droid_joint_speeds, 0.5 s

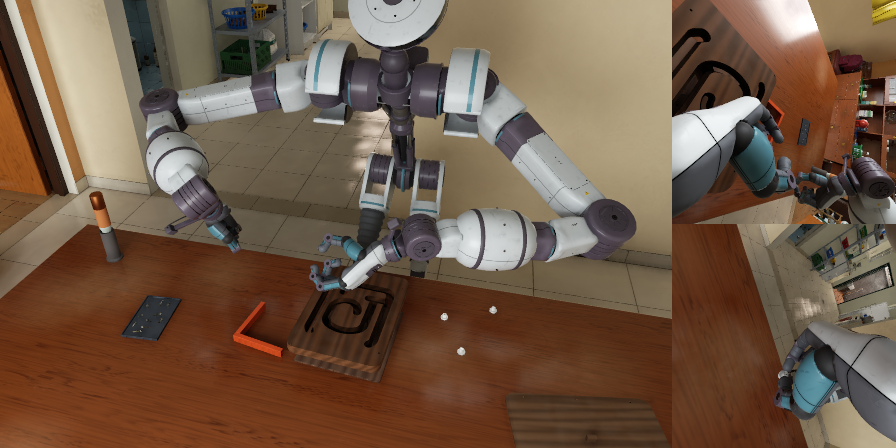R joints 92 72 -72 117 -71 109 9, 468 -351 94, -11 45 -89, -88 -46 -12, 2, tips 24 41 133, 27 72 135, 9 55 81. L joints 82 49 -69 125 -109 31 -58, 582 -92 190, -21 -98 0, -69 15 71, 16, tips 24 -33 133, 26 -83 136, 8 -55 93. Torso joints 391. Base. Camera 1539 244 971, -79 -23 -56, -27 96 -2

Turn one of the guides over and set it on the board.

[0.05, 0.05, 0.00, -0.13, 0.27, -0.13, -0.30, 1.00, 0.000, 0.000, 0.000, 0.000, 0.000, 0.000, 0.000, 0.000, 0.000, 0.01, 0.00, 0.01, 0.01, 0.00, 0.01, 0.01, 0.87, 0.000, 0.000, 0.000, 0.000, 0.000, 0.000, 0.000, 0.000, 0.000, -0.005, 0.000, 0.000, 0.000]
